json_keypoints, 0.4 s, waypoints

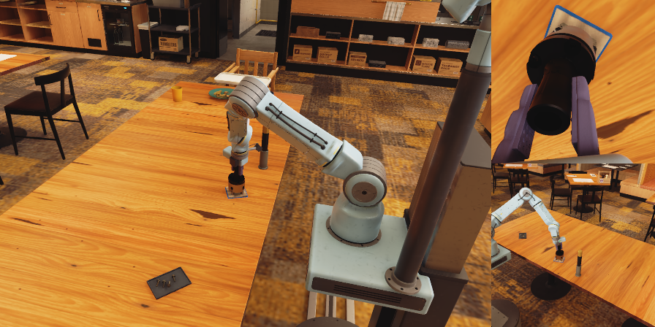R 497 -312 112, 1 -20 -98, -88 46 -11, 29. Base. Camera 219 942 881, 17 -85 -49, -97 -22 4
{"arm": {"points": [494.8, -288.6, 229.9, 518.1, -323.8, 114.9, 474.9, -300.9, 109.6]}, "base": [0.0, 0.0, 0.000]}

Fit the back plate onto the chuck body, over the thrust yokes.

{"arm": {"points": [491.3, -286.9, 229.8, 502.2, -315.7, 113.4, 484.6, -306.4, 111.2]}, "base": [0.0, 0.9, 0.000]}
